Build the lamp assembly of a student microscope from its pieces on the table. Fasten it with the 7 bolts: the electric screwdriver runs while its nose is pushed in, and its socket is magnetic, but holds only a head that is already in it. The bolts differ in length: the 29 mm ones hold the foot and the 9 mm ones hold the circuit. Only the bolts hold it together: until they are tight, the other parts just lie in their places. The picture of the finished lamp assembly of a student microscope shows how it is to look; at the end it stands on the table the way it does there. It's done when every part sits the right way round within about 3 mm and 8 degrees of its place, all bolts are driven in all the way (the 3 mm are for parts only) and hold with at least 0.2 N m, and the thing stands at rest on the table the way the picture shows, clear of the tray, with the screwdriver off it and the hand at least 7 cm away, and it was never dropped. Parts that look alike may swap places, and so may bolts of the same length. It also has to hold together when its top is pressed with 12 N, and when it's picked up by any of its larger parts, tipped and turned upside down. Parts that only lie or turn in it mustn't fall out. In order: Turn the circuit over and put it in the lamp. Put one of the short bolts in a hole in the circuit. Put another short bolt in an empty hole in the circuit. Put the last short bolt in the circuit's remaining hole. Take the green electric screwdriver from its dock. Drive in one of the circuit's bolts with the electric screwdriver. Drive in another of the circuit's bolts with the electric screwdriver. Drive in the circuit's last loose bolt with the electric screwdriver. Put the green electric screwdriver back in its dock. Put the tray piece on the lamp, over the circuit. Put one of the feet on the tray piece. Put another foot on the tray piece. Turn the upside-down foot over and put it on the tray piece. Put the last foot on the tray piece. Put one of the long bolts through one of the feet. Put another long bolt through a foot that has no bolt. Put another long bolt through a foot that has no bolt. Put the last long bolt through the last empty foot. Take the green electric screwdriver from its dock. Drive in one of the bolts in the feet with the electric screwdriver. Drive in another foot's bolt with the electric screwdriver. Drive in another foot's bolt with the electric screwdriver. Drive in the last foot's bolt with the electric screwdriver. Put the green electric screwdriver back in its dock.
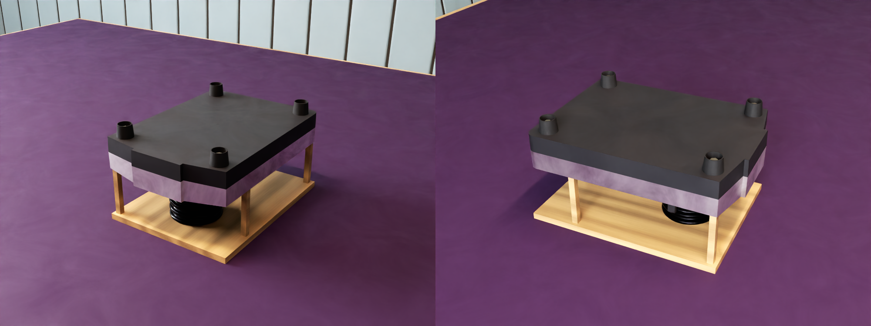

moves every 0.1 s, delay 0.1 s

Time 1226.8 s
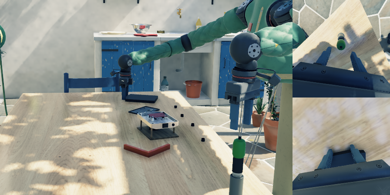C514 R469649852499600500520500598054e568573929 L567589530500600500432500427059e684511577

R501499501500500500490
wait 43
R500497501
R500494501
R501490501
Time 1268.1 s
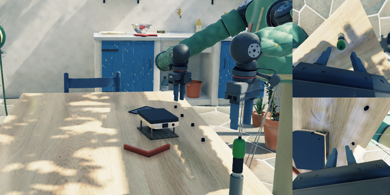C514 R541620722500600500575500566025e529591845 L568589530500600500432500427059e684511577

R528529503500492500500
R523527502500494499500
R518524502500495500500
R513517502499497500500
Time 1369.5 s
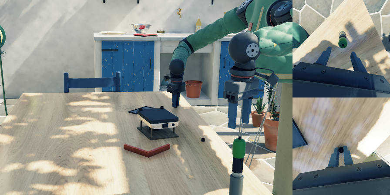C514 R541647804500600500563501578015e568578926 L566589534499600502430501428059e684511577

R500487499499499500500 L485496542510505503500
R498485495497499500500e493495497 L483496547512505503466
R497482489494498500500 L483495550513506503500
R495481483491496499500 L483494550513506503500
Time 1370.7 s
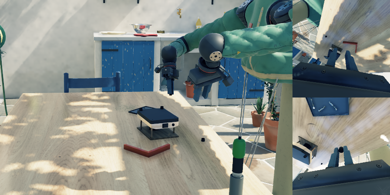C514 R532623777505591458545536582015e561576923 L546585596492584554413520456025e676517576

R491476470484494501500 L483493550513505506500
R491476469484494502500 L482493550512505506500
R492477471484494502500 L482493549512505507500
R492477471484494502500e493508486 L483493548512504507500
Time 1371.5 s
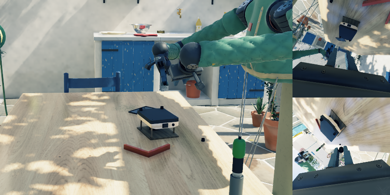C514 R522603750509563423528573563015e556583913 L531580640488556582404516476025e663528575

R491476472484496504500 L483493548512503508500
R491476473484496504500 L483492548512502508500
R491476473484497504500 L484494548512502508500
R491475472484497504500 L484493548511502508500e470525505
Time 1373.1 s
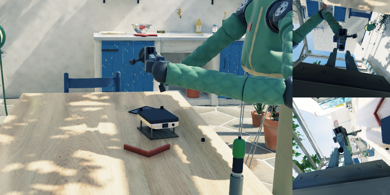C514 R508572713513499401503600500015e555613874 L510572703487500599401490487025e629576591

hold
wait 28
L501499504
L500499506e494512507
L499498510e492519511
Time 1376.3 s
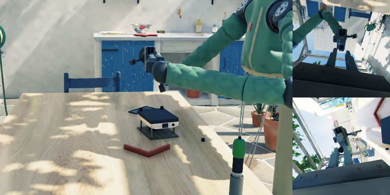C514 R508572713513499401503600500015e555613874 L510573703487500599401490487025e629576591

L498498514e490523514
L498498515e489522514
L499498515
L500498513e490512510
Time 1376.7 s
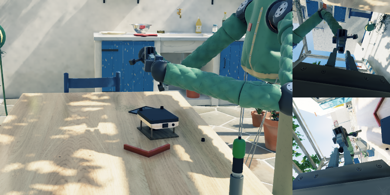C514 R508572713513499401503600500015e555613874 L509572708487500599401490487025e627584595

L500498509
L500499506
L500498503
L501498502
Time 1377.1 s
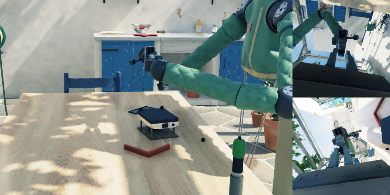C514 R508572713513499401503600500015e555613874 L508573712487500599401490487025e625587597

hold
hold
L501498501500500501497
hold
hold
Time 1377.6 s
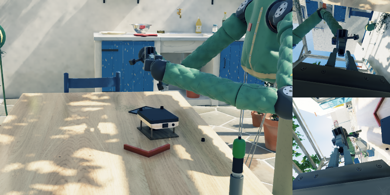C514 R508572713513499401503600500015e555613874 L508572712487500599401490487023e625587597

L501499501499500500497
hold
L501498501500500500497
hold
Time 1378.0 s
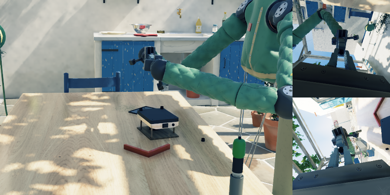C514 R508572713513499401503600500015e555613874 L508572712487500599401489487016e625587597

L501499502500500500497
hold
L501498502500500500497
L501498501
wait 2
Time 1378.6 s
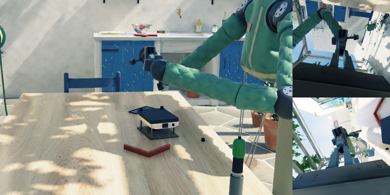C514 R508572713513499401503600500015e555613874 L508572712487500599401490487014e625587597

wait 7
R501498501500500500514
hold
hold
hold
hold
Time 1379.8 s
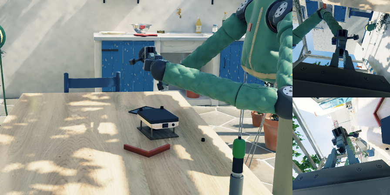C514 R508572713513499401503600500029e555613874 L508572712487500599401490487014e625587597

R501499504
R500499508
R499499515
R499499520
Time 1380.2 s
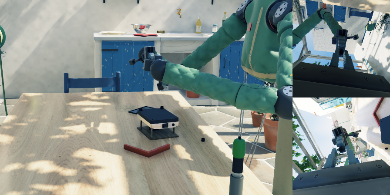C514 R508572715513499401503600500029e555613875 L508572712487500599401490487014e625587597

R498498523
R497498523e505498513
R498498519
R499499513
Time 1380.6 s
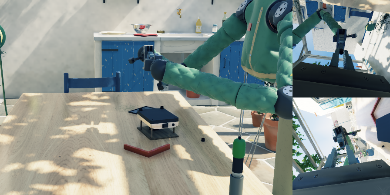C514 R506572724513500401503600500029e559613882 L508572712487500599401490487014e625587597

R500499506 L501499501
hold
hold
hold
hold
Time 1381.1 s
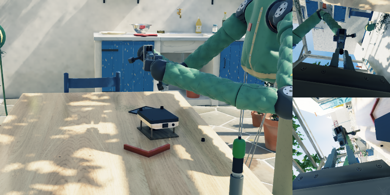C514 R506572726513499401503600500029e560612884 L508572712487500599401490487014e625587597

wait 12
R501499503501500500500 L501500500498500500500
R500501506503500501500 L501502499496500499500
R499503510507500502500 L501507497493500499500
R499506514511500502500 L501512494490500499500
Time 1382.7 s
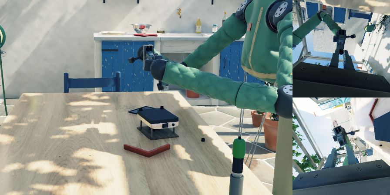C514 R506573727513502401503600502029e559611885 L508573712487503599401490487014e625585597

R499508518514500502500 L501515491486500498500
R498509521516500503500 L501516490484500497500e492475490
R497510522517500503500 L502517489483500497500
R498511521517499503500 L502518488483500497500
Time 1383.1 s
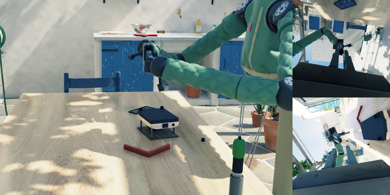C514 R505577734512522403500598522029e554598896 L508580708487522597401490489014e625576592

R498510521516499503500 L501518488483500498500
R497509522516500502500 L501518488483500498500
R497510524517500502500 L501518487482500497500
R498509524518500503500 L501517487483500497500
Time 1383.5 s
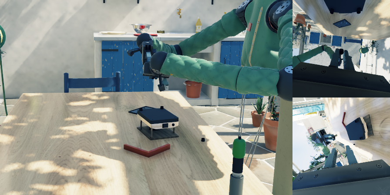C514 R504582743512545412497589545029e550586903 L508589702488546588401491492014e623568589

R497509524517500503500 L501517487483500497500e488488499
R498509523517500503500 L502517487483500497500
R497509524517500503500e489477503 L502516486482500498500
R497509525517500503500 L501517486482500498500
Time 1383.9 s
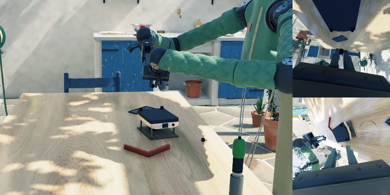C514 R503587753510567426494574567029e547575907 L508597696490567573400493494014e620562588

R497509525517500503500 L501516486483500497500
R497509524517499503500 L501516487483500497500
R497509525518500502500 L501516486482500497500
R496508525517500503500 L501516485483500497500
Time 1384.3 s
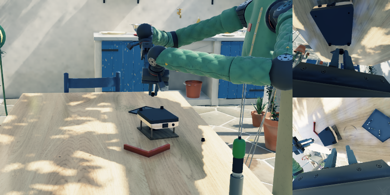C514 R501591764507584446492555583029e543566909 L508605689493584553400494495014e616559588

R496507525516500503500 L502515486483500498500
R497507525517500503500 L502515486483500498500
R498507524517500503500 L502515485483500497500e482498507
R498507524517500502500 L501515485483500497500
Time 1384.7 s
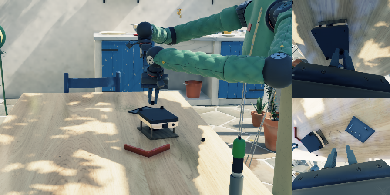C514 R500595774504595469490531595029e541559909 L508613682495595530400496496014e612558589

R497506522516500502500 L501513487484500498500
R498506521515500502500 L502511488485500498500
R499503516511500502500 L502507491489500498500
R500502511507500502500 L501505495493500499500
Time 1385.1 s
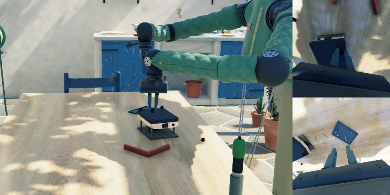C514 R498599784501600493490507599029e538555907 L508619676498600507400499497014e606557592

R501500506 L501502498496500500500
R501499503501500500500
hold
hold
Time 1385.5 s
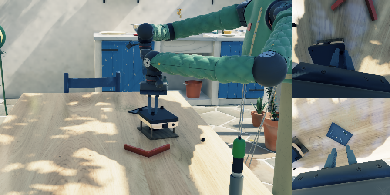C514 R498600787500600499490501600029e537554907 L508621674499600500400499497014e605557592

hold
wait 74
L501500501
L501502501500500499500
L501505502
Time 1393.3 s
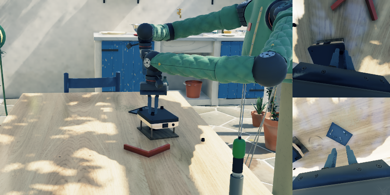C514 R498600787500600499490501600029e537554907 L508621674499600500400499497014e605557592

L501506502500500499500
L501506501
L501505501
L502504501
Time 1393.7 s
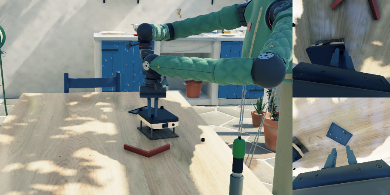C514 R498600787500600499490501600029e537554907 L508625674501600500400501497014e604559593

L502502500
L501500500
hold
hold
L501499501
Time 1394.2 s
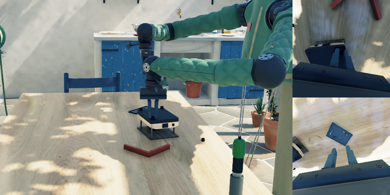C514 R498600787500600499490501600029e537554907 L508626674501600500400501497014e604559593

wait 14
L501499501500500499510
hold
hold
hold
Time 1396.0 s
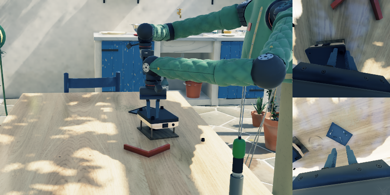C514 R498600787500600499490501600029e537554907 L508626674501600500400501497024e604559593

L501497501
L501496501
L501494501
L501490500
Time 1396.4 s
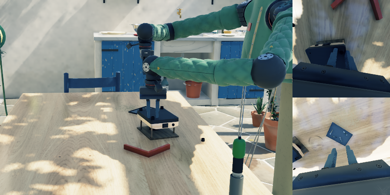C514 R498600787500600499490501600029e537554907 L508625674501600500400501497024e604559593

L501487500
L501485501
L500486502
L500488501
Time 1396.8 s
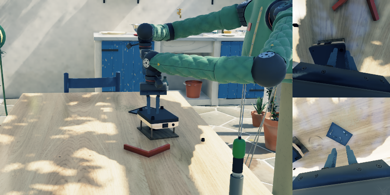C514 R498600787500600499490501600029e537554907 L508621674502600500400502497024e604558593

L501491501
hold
hold
hold
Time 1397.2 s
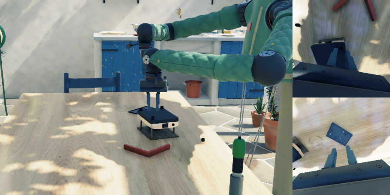C514 R498600787500600499490501600029e537554907 L508618674501600500400501497024e604557592

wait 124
L504497501
L509495501
L519493500
L529492499500500501505
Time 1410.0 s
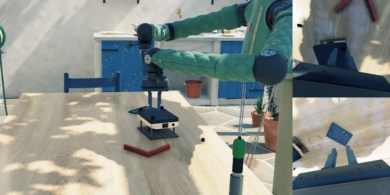C514 R498600787500600499490501600029e537554907 L511617674501600500400501497024e605556592

L537494498e522492489
L543499499
L544505499500500500497
L543509498
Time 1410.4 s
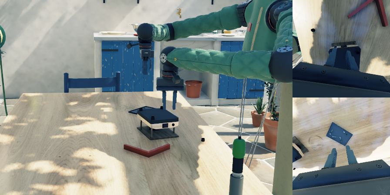C514 R498600787500600499490501600029e537554907 L528616673500600500400500497029e617552586

L542514498
L542518498
L541522498
L539525499
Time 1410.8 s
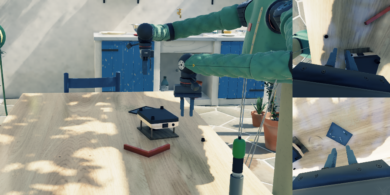C514 R498600787500600499490501600029e537554907 L546624671500600500400500497026e631550581

L535526499
L529524499
L522520500499500500500
L512512500
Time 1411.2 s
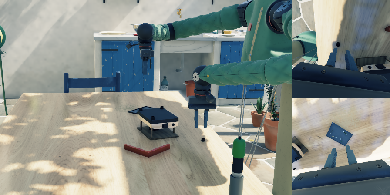C514 R498600787500600499490501600029e537554907 L560635669500600500400500497026e641549579

L506506501
L503501501
hold
hold
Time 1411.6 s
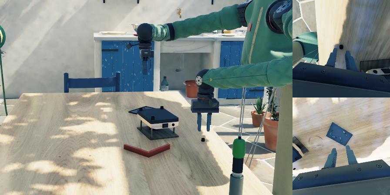C514 R498600787500600499490501600029e537554907 L562638669500600499400500497026e643550579

hold
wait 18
L501500501
L501502501
L501506501e494502501
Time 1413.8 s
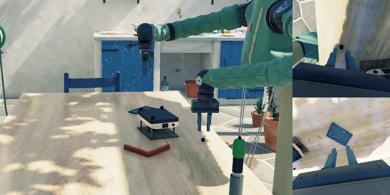C514 R498600787500600499490501600029e537554907 L562638669500600499400500497026e643550579

L500510501500500501500
L500513502
L501514502
L501512502
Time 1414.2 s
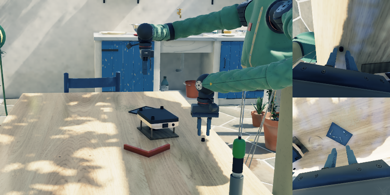C514 R498600787500600499490501600029e537554907 L562644669499600499400499497026e642551580

L500509501
L500505501
L501502501
L501500501
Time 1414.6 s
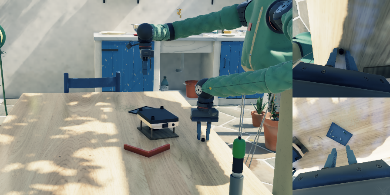C514 R498600787500600499490501600029e537554907 L562648670499600499400499497026e641553580

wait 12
L501499501500500500497
hold
hold
L500498501500500500497
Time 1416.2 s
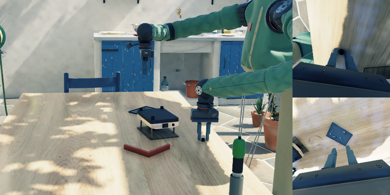C514 R498600787500600499490501600029e537554907 L562648670499600499400499497023e642553580

hold
L501499501500500500497
hold
L501498500500500500497
